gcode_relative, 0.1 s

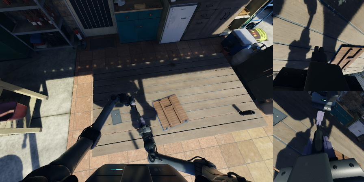R 268 -35 153, 89 30 -35, 46 -59 66, 29. L 434 28 99, 4 -39 -92, 43 -82 37, 2. Base. Head 0 69. Camera 216 0 1002, 36 0 -93, 0 -100 0

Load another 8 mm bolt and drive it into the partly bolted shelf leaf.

T1 G91 G1 X0.0 Y0.0 Z0.0 A0.0 B0.0 C0.0 S0.0
T2 G91 G1 X-0.7 Y-0.1 Z0.8 A0.0 B0.0 C0.0 S0.0
